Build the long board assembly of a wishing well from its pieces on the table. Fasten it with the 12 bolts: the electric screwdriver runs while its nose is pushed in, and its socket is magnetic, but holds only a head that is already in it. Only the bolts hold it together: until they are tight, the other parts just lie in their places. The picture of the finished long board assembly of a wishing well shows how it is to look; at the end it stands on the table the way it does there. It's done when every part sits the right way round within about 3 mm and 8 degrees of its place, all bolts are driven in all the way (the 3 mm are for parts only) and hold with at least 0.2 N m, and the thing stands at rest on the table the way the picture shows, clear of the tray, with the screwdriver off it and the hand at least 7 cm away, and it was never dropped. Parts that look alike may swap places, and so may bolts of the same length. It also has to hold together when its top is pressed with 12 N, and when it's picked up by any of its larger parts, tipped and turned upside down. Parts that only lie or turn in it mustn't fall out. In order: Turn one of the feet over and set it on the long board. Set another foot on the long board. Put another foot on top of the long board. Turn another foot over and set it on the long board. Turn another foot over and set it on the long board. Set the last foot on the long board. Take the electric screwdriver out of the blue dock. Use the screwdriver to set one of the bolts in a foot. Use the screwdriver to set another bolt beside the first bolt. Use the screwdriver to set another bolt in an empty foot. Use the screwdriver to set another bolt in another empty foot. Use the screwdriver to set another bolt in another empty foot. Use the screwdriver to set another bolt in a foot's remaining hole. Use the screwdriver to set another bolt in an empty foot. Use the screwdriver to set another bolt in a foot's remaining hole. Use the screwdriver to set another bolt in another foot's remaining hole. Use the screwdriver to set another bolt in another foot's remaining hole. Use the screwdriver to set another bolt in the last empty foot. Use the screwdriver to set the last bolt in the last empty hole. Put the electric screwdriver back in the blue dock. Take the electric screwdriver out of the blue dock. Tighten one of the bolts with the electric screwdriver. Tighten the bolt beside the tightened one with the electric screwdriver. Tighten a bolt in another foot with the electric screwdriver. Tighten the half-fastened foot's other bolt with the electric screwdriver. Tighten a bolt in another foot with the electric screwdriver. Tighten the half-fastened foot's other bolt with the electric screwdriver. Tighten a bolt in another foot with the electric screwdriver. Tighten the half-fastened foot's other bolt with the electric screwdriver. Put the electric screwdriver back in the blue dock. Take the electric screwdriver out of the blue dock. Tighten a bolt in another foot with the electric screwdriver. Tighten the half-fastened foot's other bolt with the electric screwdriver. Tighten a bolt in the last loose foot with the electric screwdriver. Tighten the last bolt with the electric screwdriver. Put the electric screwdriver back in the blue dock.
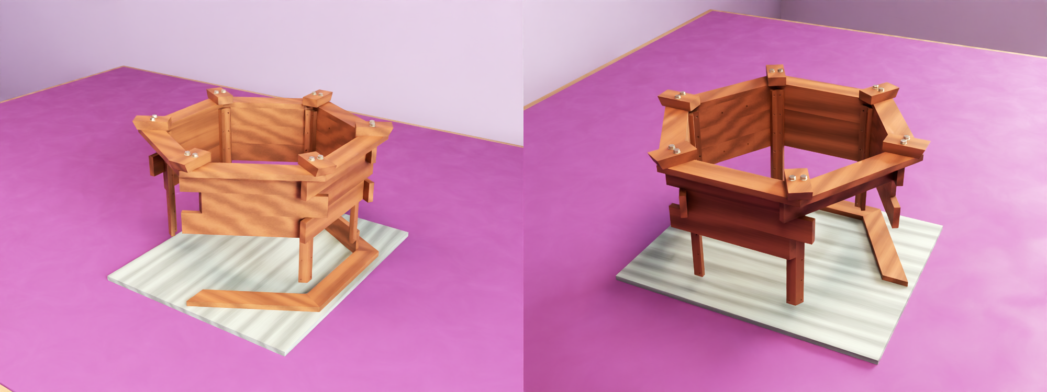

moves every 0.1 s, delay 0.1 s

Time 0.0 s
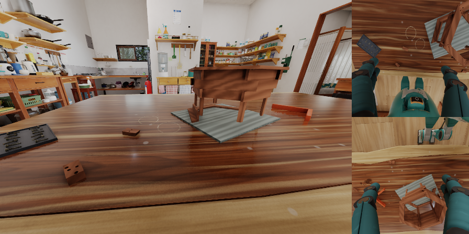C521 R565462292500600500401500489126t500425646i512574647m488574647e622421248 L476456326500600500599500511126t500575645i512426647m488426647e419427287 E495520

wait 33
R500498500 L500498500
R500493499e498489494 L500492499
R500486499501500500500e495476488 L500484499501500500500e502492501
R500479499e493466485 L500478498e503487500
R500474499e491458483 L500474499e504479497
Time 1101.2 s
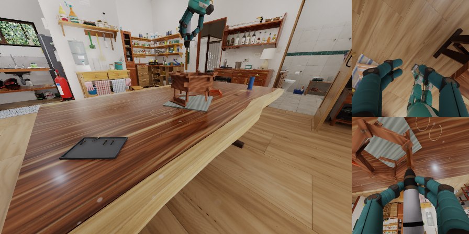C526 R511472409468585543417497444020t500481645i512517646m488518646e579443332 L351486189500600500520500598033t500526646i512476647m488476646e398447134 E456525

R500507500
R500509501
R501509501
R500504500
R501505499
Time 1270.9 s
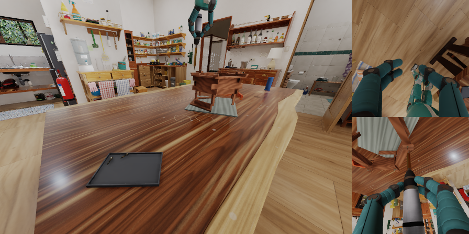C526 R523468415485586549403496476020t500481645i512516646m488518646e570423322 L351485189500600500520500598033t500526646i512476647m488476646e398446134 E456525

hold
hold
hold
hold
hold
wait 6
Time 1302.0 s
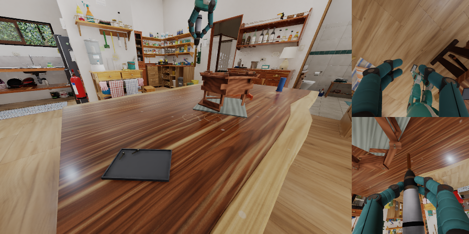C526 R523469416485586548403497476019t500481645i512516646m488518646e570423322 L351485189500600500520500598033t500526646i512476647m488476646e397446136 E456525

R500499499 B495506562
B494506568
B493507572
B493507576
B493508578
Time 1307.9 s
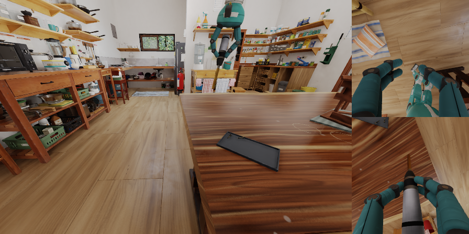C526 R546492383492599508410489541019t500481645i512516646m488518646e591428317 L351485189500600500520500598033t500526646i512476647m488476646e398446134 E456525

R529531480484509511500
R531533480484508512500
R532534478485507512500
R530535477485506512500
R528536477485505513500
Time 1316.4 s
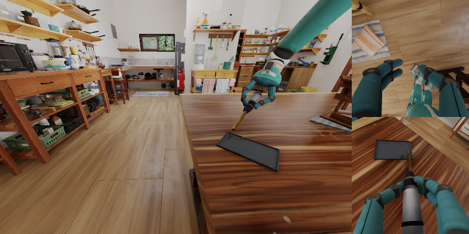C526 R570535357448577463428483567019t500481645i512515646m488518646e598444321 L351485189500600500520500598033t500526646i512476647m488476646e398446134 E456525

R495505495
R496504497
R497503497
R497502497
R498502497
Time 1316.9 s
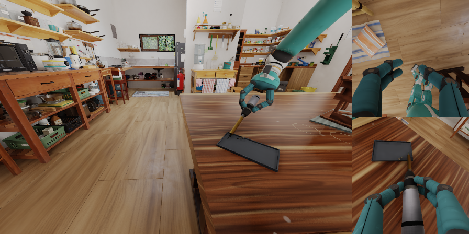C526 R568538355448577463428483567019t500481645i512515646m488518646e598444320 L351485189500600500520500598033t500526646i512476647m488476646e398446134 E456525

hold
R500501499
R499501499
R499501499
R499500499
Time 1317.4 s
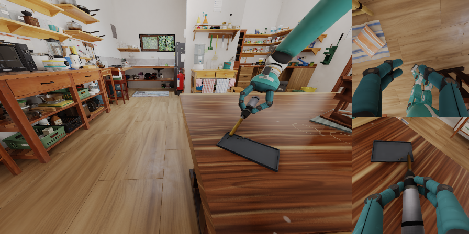C526 R567539354448577463428484567019t500481645i512515646m488518646e598444320 L351485189500600500520500598033t500526646i512476647m488476646e398446134 E456525

R495494495504500495500
R491485491510500489500
R488480489512500487500
R488482489511500488500
R490490494507499493500
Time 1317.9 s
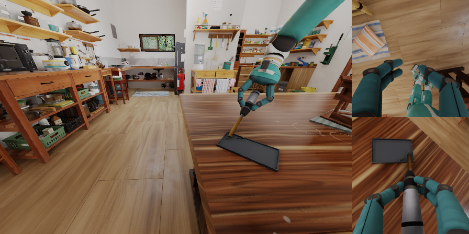C526 R564534350460588474426485565019t500481645i512515646m488518646e597431315 L351485189500600500520500598033t500526646i512476647m488476646e398446134 E456525

R493495498503497497500
R495499500500496500500
R495499500500496500500
R493499498500496500500
R491499496500495500500
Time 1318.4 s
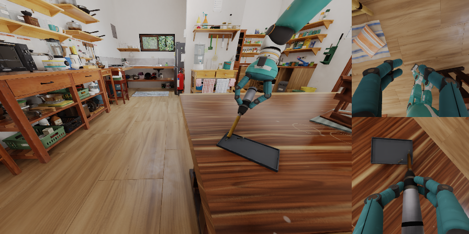C526 R560532349466591476421486560019t500481645i512515646m488518646e595426312 L351485189500600500520500598033t500526646i512476647m488476646e398446134 E456525

R490500496500495500500
R491499497500495500500
R491499496500496500500
R492499495500497500500
R497504498496499503500
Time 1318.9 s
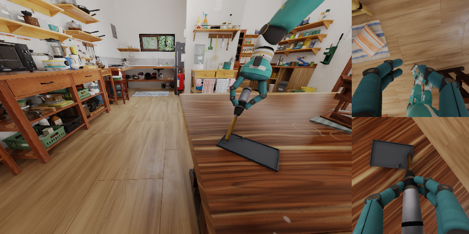C526 R555532347468591473416486553019t500481645i512515646m488518646e595427313 L351485189500600500520500598033t500526646i512476647m488476646e398446134 E456525

R503510503492501507500
R507514505490503509500
R507513504490503508500
R506511503492502507500
R505510501494502506500
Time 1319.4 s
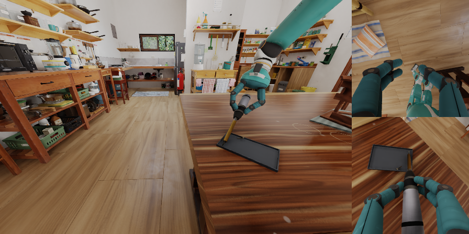C526 R557537348456581461420484558019t500481645i512515646m488518646e596437318 L351485189500600500520500598033t500526646i512476647m488476646e398446134 E456525

R503506500496502504500
R501502500
hold
hold
hold
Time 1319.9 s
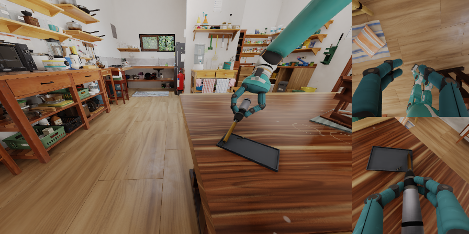C526 R558540348451577458422483560019t500481645i512515646m488518646e597442320 L351485189500600500520500598033t500526646i512476647m488476646e398446134 E456525

hold
hold
hold
hold
hold
hold
hold
hold
hold
hold
hold
hold
hold
hold
hold
hold
hold
hold
Ri500485494
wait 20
R499499500
hold
R499500499
R499500499
R499499499
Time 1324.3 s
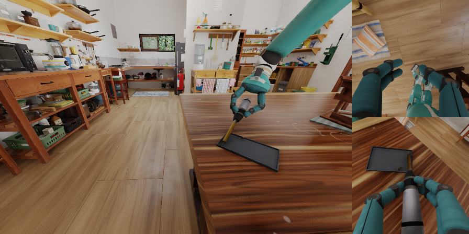C526 R557540348451577458422483560019t500481645i512515646m488518646e597442320 L351485189500600500520500598033t500526646i512476647m488476646e398446134 E456525

R499499499
R498499498
hold
hold
R499500499
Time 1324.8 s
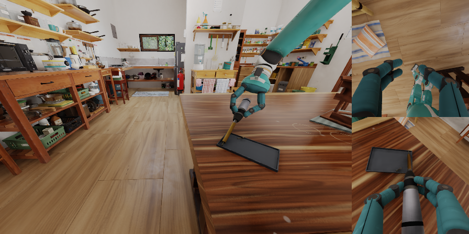C526 R557539347452577458422483560019t500481645i512515646m488518646e597442320 L351485189500600500520500598033t500526646i512476647m488476646e398446134 E456525

hold
hold
hold
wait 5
R499500498499500499500
hold
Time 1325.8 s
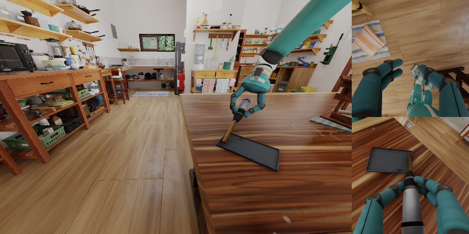C526 R557539347452577458422483560019t500481645i512515646m488518646e597442320 L351485189500600500520500598033t500526646i512476647m488476646e398446134 E456525

R499501499499500500500
R500503499498500501500
R500504500495502499500
R499504500491504496500
R499504500495502499500
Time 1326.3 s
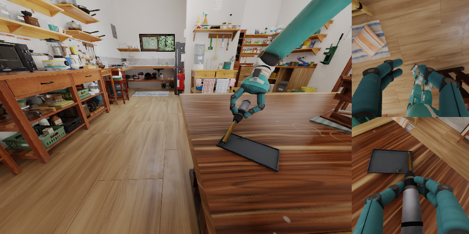C526 R557540347452575455423488563019t500481645i512515646m488518646e597444321 L351485189500600500520500598033t500526646i512476647m488476646e398446134 E456525

R500504499501497506500
R500503498506495510500
R500503498508495512500
R500503498503497507500
R500505499495501500500
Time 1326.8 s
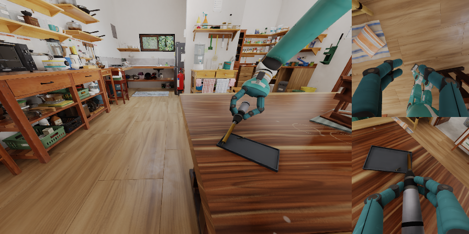C526 R557542348445571456422476558019t500481645i512515646m488518646e597447322 L351485189500600500520500598033t500526646i512476647m488476646e398446134 E456525

R499505499492502497500
R498505499493502498500
R498503499496501499500
hold
R499500499
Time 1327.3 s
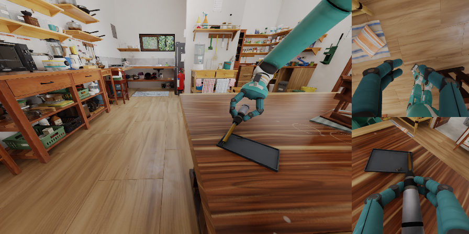C526 R557544348446568451423484562019t500481645i512515646m488518646e597452323 L351485189500600500520500598033t500526646i512476647m488476646e398446134 E456525

R500499501
R501497502
R503496504
R506494506
R508492506
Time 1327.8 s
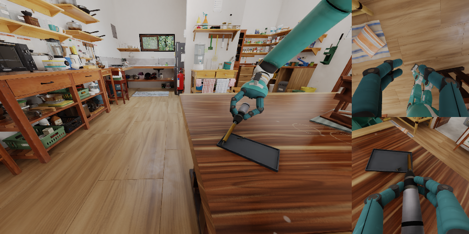C526 R558543349446568450423484562019t500481645i512515646m488518646e597453324 L351485189500600500520500598033t500526646i512476647m488476646e398446134 E456525

R512492506
R516492505
R513495503
hold
hold
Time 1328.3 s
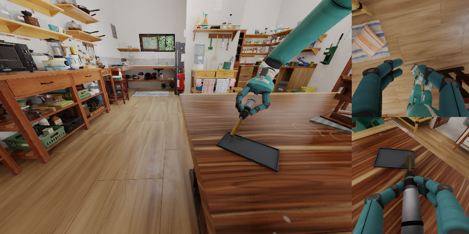C526 R564539352446568450423484562019t500481645i512515646m488518646e598452323 L351485189500600500520500598033t500526646i512476647m488476646e398446134 E456525

hold
R500499500
hold
hold
hold
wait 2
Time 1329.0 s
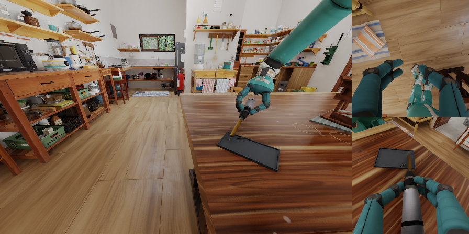C526 R564539352446568450423484562019t500481645i512515646m488518646e598452323 L351485189500600500520500598033t500526646i512476647m488476646e398446134 E456525

hold
hold
hold
hold
hold
hold
hold
hold
hold
hold
hold
hold
hold
hold
hold
hold
hold
hold
hold
hold
Rt500525488
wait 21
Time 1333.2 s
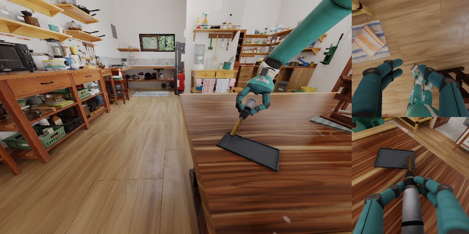C526 R564539352446568450423484562019t500481645i512515646m488518646e598452323 L351485189500600500520500598033t500526646i512476647m488476646e398446134 E456525

hold
hold
hold
hold
hold
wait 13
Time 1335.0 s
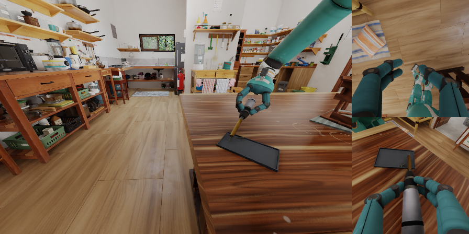C526 R564539352446568450423484562019t500481645i512515646m488518646e598452323 L351485189500600500520500598033t500526646i512476647m488476646e398446134 E456525

hold
hold
hold
hold
hold
hold
hold
hold
Ri500486494
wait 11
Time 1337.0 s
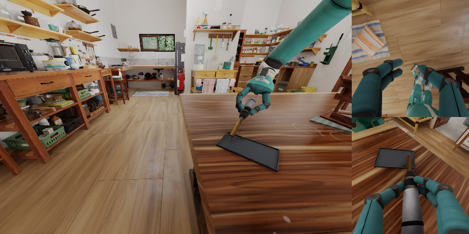C526 R564539352446568450423484562019t500481645i512515646m488518646e598452323 L351485189500600500520500598033t500526646i512476647m488476646e398446134 E456525

hold
hold
hold
hold
hold
Ri500486495
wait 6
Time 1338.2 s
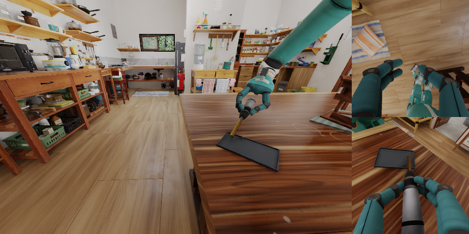C526 R564539352446568450423484562019t500481645i512515646m488518646e598452323 L351485189500600500520500598033t500526646i512476647m488476646e398446134 E456525

hold
hold
hold
hold
hold
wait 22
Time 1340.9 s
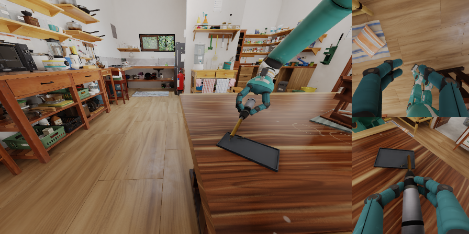C526 R564539352446568450423484562019t500481645i512515646m488518646e598452323 L351485189500600500520500598033t500526646i512476647m488476646e398446134 E456525

hold
hold
hold
hold
hold
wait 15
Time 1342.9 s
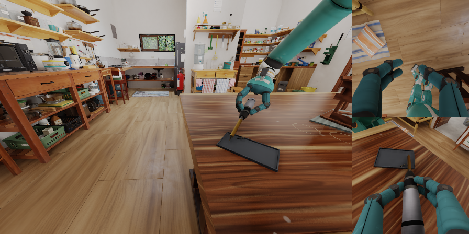C526 R564539352446568450423484562019t500481645i512515646m488518646e598452323 L351485189500600500520500598033t500526646i512476647m488476646e398446134 E456525

hold
hold
hold
hold
hold
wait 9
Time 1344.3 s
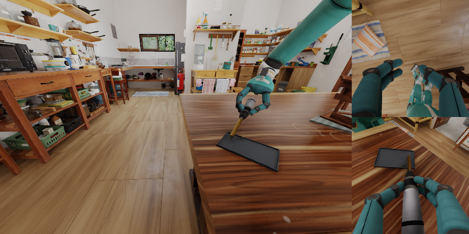C526 R564539352446568450423484562019t500481645i512515646m488518646e598452323 L351485189500600500520500598033t500526646i512476647m488476646e398446134 E456525

hold
hold
hold
hold
hold
hold
hold
hold
hold
hold
hold
hold
hold
hold
hold
hold
hold
hold
hold
hold
hold
hold
hold
hold
hold
hold
hold
hold
hold
hold
Ri500485494
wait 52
